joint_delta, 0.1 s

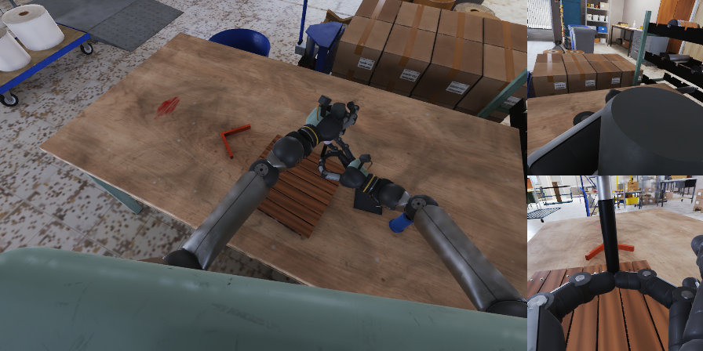R joints 11 36 -29 81 -30 32 113, 580 -116 156, 51 86 -2, 86 -51 0, 0, tips 0 -8 129, 23 78 145, 0 6 131, -23 78 145. L joints 12 -4 -31 94 -11 -14 97, 640 -158 323, 75 -66 4, -66 -75 3, 0, tips 0 0 138, 23 31 53, 0 17 78, -23 34 48. Torso joints 816. Base. Camera 122 7 767, 51 7 -86, 14 -99 0

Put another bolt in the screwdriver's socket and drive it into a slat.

R500501500500500500500500t500503498i500501500m500495497r500500500 L501499498500501495498500t500486494i498459467m502470442r502454471 B500500500
